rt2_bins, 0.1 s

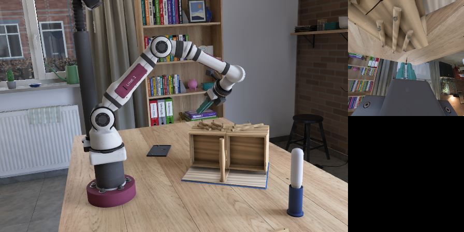R 392 126 243, -31 70 -64, -92 -40 1, 6. Camera -18 -1036 523, 24 94 -23, 96 -26 -6

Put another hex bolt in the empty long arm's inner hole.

0 133 118 128 140 130 122 255
